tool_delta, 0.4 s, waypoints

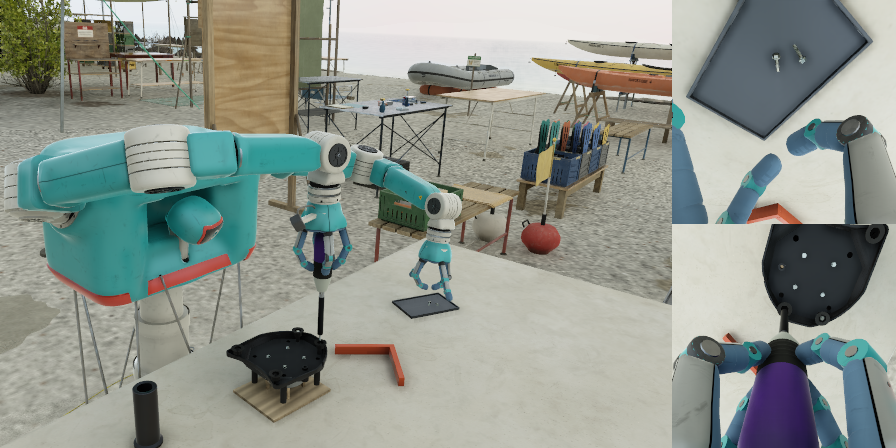R -6 416 992, 2 100 -1, -27 2 96, 28, tips 0 -22 120, 20 0 119, 0 19 119, -21 0 120. L 264 610 1330, -9 98 -16, 93 14 33, 11, tips 0 12 112, 96 0 108, 0 -12 111, -92 0 112. Base. Camera 675, 1 32 95, 100 -5 0

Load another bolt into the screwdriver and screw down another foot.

R500500499500500500485t500524485i466497474m498469478r535497474 L519548527483512475499t500500500i500500500m500500500r497500497 B500500500
